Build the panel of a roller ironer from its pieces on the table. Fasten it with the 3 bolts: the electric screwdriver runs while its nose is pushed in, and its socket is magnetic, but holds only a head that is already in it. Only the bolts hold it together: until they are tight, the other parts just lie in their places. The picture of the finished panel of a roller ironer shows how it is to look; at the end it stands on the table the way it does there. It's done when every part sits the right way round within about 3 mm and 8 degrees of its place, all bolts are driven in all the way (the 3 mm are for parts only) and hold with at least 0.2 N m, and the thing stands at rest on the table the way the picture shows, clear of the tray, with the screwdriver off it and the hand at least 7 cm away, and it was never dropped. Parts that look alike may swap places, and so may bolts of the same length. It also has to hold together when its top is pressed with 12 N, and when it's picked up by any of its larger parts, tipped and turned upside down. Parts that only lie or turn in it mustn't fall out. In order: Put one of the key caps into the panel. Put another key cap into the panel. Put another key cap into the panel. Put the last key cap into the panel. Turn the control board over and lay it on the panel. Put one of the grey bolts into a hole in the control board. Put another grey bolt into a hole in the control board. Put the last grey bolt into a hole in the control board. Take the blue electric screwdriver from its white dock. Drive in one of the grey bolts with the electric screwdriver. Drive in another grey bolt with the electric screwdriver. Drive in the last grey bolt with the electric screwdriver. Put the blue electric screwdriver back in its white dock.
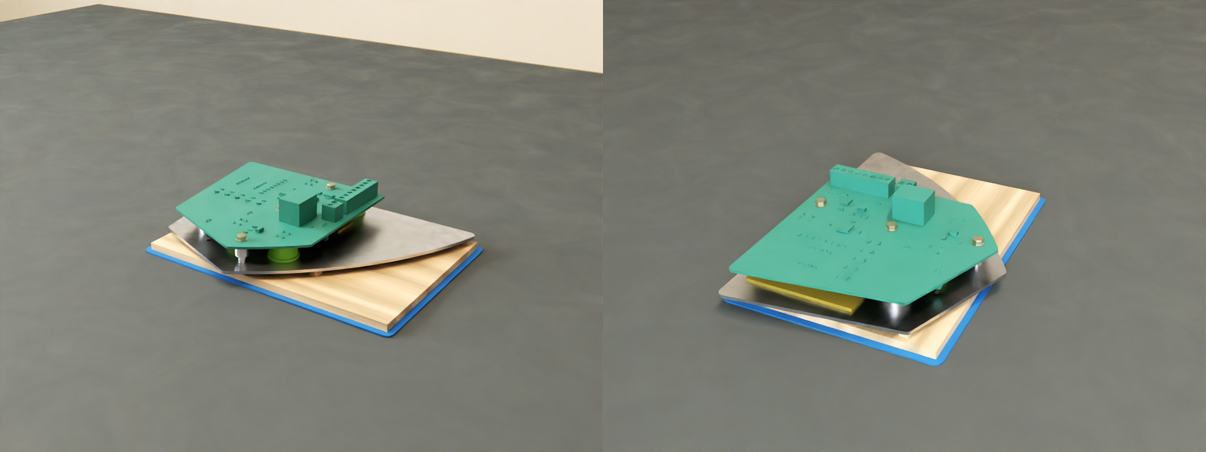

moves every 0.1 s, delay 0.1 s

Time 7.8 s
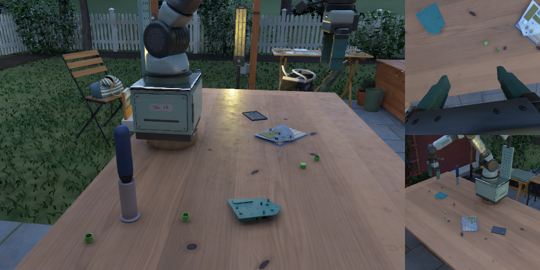C523 R587538458500600501512499599094e521453498

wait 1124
R500502501500501500460
R500507503500505499460
R500515506499510499460
R501526508498517498460
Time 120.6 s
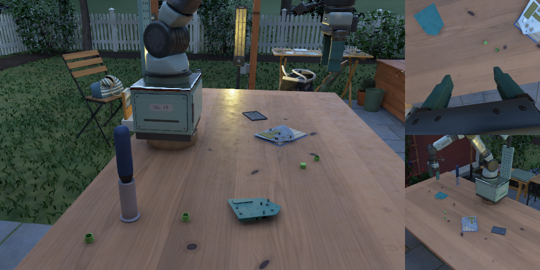C523 R587540459501600500517499599074e521453498

R501534510498522497469
R500539511498526497500
R500539512498528496500
R501541513498529496500
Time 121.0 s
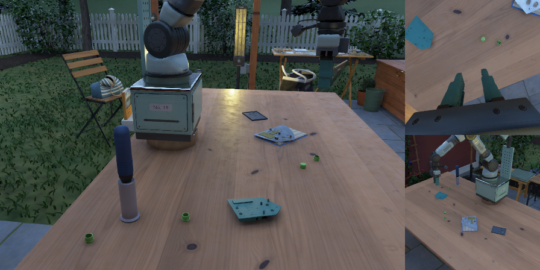C523 R588554463504600497548501588036e524454501

R501540514498529496500
R500540515497529497500
R499541514497529497500
R499540513497528498500
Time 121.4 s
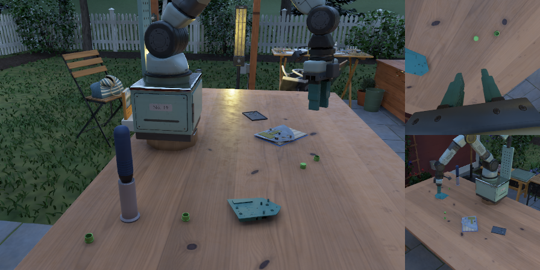C523 R588571469506599491580501560036e532457506

R500541512496528499500
R502541512496528499500
R502543512496529499500
R501542511496528499500
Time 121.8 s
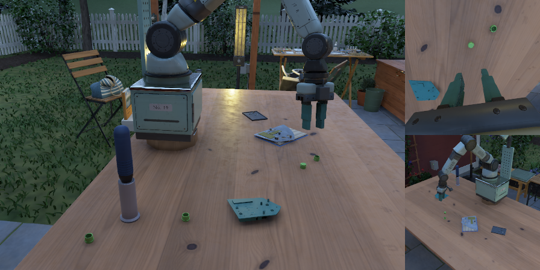C523 R588588474502599484597501523036e543466514

R500541511496528499500
R499539512496527499500
R499534512496524500500
R499525509497518500500
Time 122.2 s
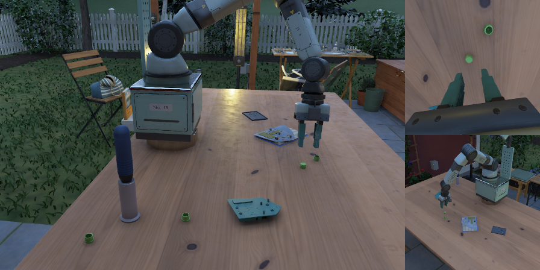C523 R588605478496598479599501484036e554480524

R499516506498511500500
R499508503499505499500
hold
R500500500500500500500
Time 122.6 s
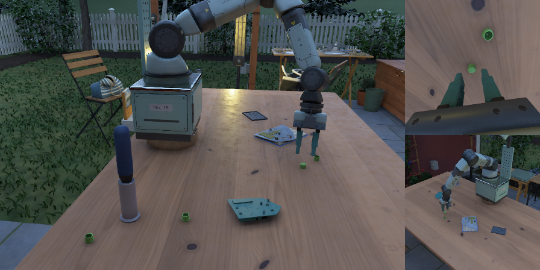C523 R587611481493597477596500470036e558488530

hold
hold
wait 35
R500502500
R500506500
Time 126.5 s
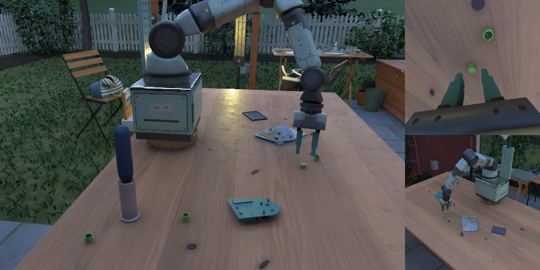C523 R587611481493597477596500470036e558488530

R499512499
R499517498
R500519499
R500517500
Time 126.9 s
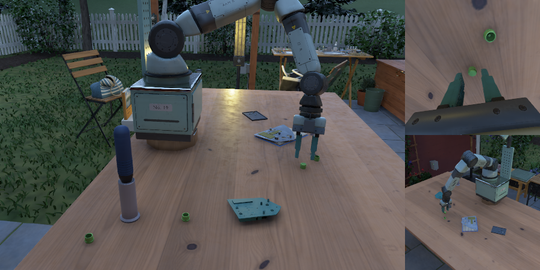C523 R587615480492597477596501470036e560491529

R500512501
R500507501
hold
hold
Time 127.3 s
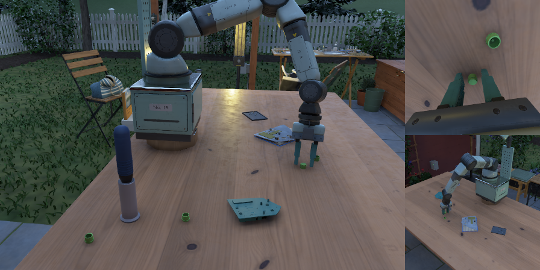C523 R587621480492597477596501470036e562496528

R500500500500500500477
hold
hold
hold
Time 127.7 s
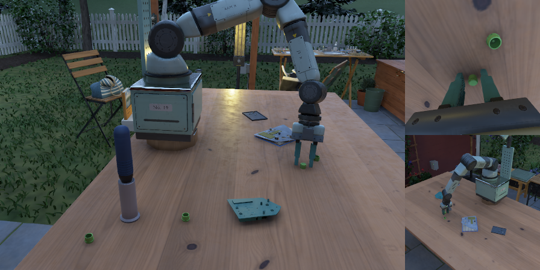C523 R587621480492597477596501470026e562496528

hold
hold
hold
R500500500500500500490
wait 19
R500500500501500499500
R500498500504500499500
R499497499509500498500
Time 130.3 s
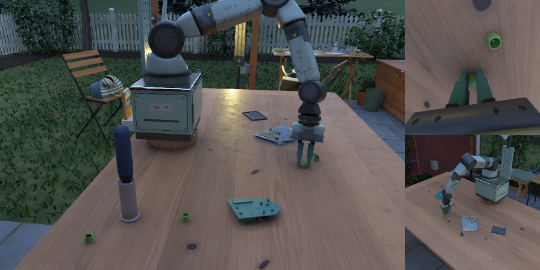C523 R587621480493597478596500470019e562496527

R499496499516500495500
R499494499523500493500
R500492500527500491500
R501493500528500491500
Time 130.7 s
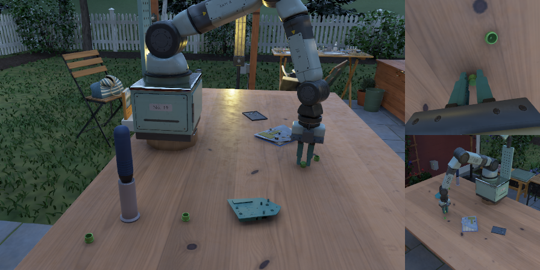C523 R587619480500600503596501471019e557489507

R501494500529501491500
R500496500530500491500
R501497500529500490500
R500498499529500491500
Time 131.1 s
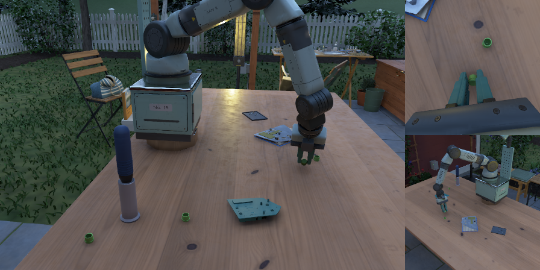C523 R587616480512590542596501471019e544492477

R500499499528500491500
R499500499526500492500
R499502500522501493500
R499504500520501494500
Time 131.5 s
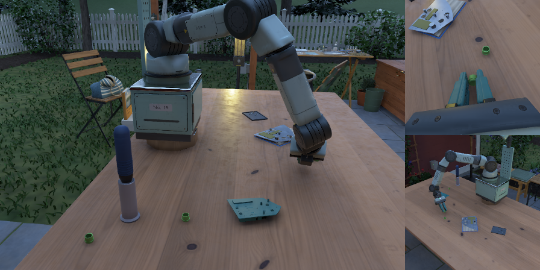C523 R587616480522566572596500471019e534507458

R499504499518500494500
R500504499516500495500
R501502500513500496500
R500501500508500497500
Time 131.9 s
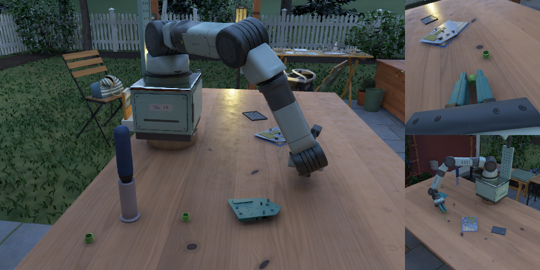C523 R587617479526545585596500470019e529523452

hold
R500500500501500500500
hold
hold
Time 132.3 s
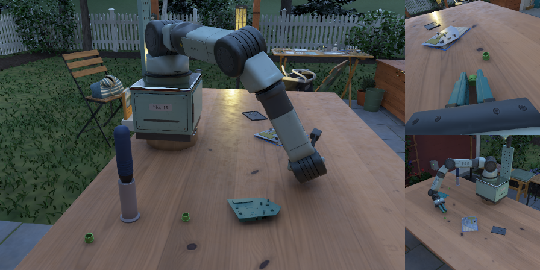C523 R587617479527540588596500471019e528528451

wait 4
R500500500500500500517
hold
hold
hold
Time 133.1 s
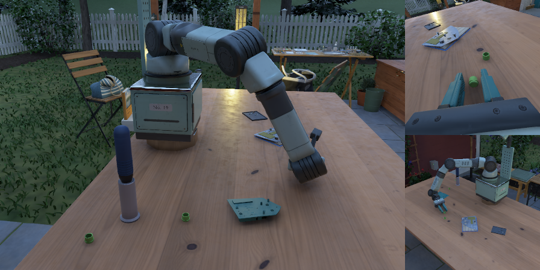C523 R587617479527540588596500471036e528528451

hold
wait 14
R500501501497500501500
R501501502493500502500
R502500502486500504500
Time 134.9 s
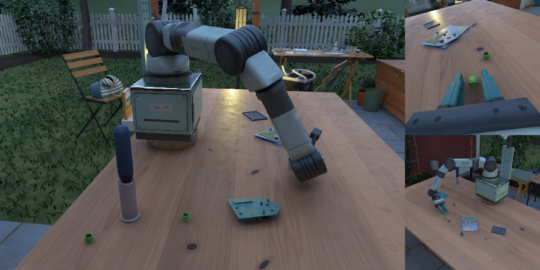C523 R587618479527543586596500471036e529527451

R501501503480500506500
R501500503475500508500
R501500503474500509500
R501498502473500509500
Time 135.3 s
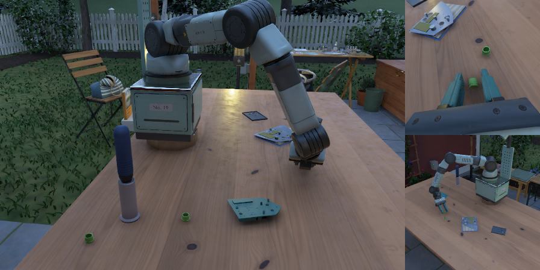C523 R588618481522568570596500470036e533512456

R500499502472500509500
R499499501473500509500
R501498502472499509500
R501497501472499509500
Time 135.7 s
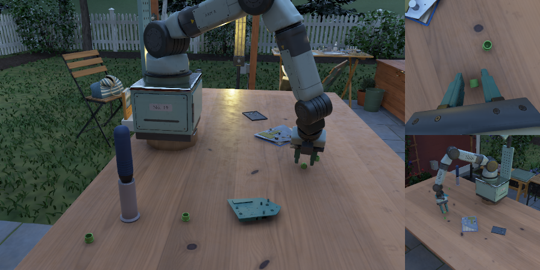C523 R587618481511591539595501470036e543494473

R501496501473500508500
R500496500474500508500
R500496501474500508500
R500496501479500507500
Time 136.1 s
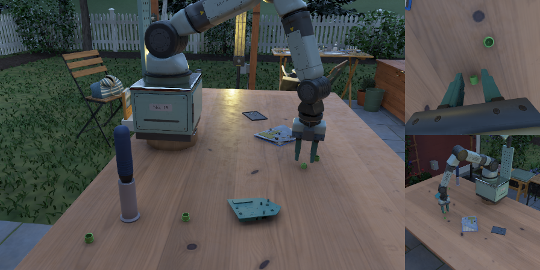C523 R588616482500600502596500470036e554487501

R500496500486500505500
R500498499493500503500
hold
hold
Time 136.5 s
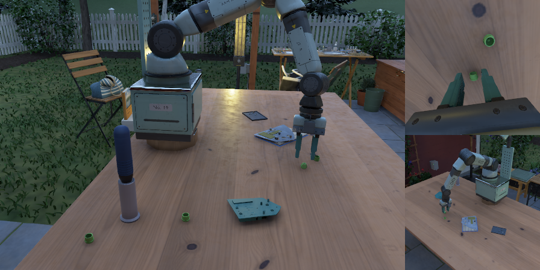C523 R588615482495599485596500470036e559489522

hold
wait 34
R500501500
R500505500
R500509499
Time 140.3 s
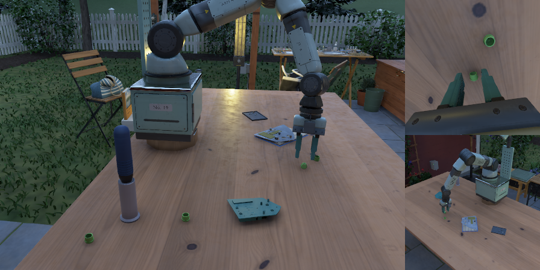C523 R588615482495599485596501470036e559489523

R501513499500501500500
R501513500
R501509500
R500505500
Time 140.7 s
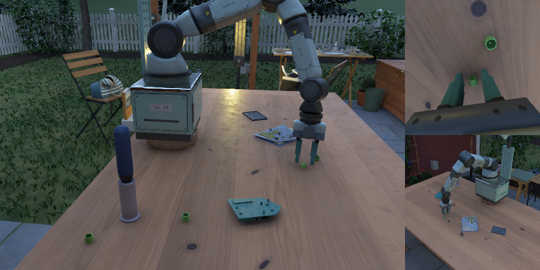C523 R588620482494599485595501469036e560493522

R500502500
R500501500
R500500499499500500475
hold
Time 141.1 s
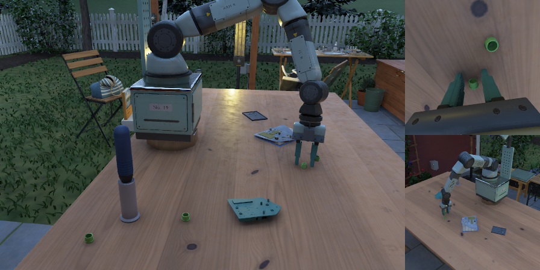C523 R588621482494599485595501470036e561494522

R500500500500500500500
hold
hold
R500500500500500500493
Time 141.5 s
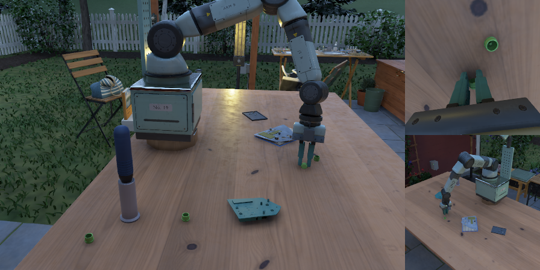C523 R588621481494599484595501469016e561494522

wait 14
R500499500501500500500
R500498500504500499500
R500497500509500497500
R500494500517500495500
R500492499523500493500
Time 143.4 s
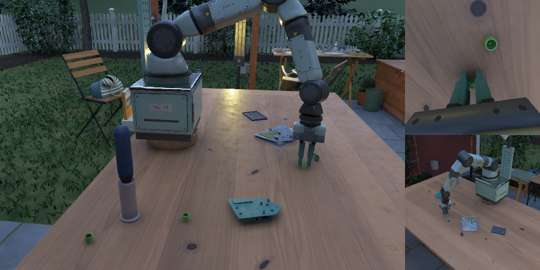C523 R588620482496599490595501470016e560492516

R501491499527500491500
R500492499529500490500
R500494500529500490500
R500495499529500490500
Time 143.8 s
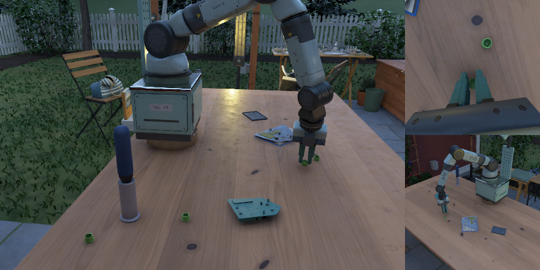C523 R588617481507596525595501470016e549489486

R500496499530500490500
R501496498529500491500
R500497498528500491500
R500498498526501492500
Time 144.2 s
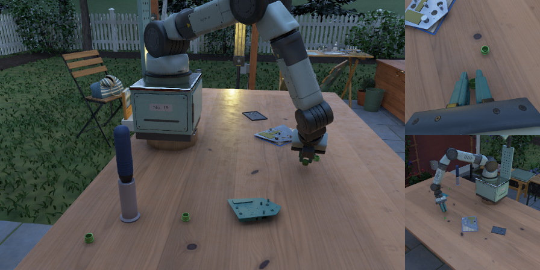C523 R588615481519577561595500470016e537501463

R499501499523501493500
R499503500521500493500
R499503499518500494500
R499503499516500495500
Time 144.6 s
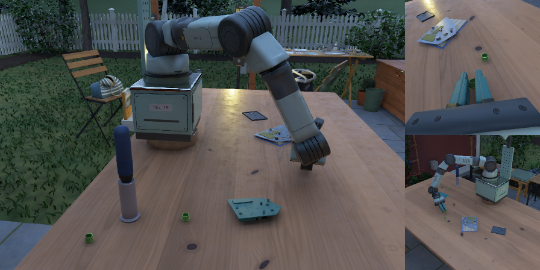C523 R588615480526550583595500470016e530519452

R499502500512500496500
R498502500508500497500
hold
hold
